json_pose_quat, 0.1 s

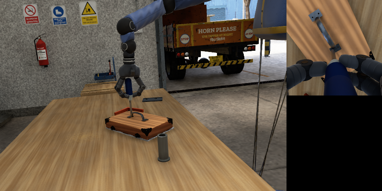R 824 54 922, 6 0 -100, 93 36 6, 18, tips 0 -21 157, 15 17 159, -15 22 159. Base. Camera 543 1303 1222, 16 -96 -23, -99 -15 -8
{"arm": {"position": [0.824, 0.054, 0.922], "rotation": [0.026, 0.567, 0.823, 0.016], "gripper": 0.018, "thumb": [0.000, -0.021, 0.157], "index": [0.015, 0.017, 0.159], "middle": [-0.015, 0.022, 0.159]}, "base": [0.000, 0.000, 0.000]}

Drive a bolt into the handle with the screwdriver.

{"arm": {"position": [0.824, 0.055, 0.923], "rotation": [0.027, 0.567, 0.823, 0.016], "gripper": 0.004, "thumb": [0.000, -0.008, 0.151], "index": [0.015, 0.010, 0.157], "middle": [-0.015, 0.005, 0.150]}}
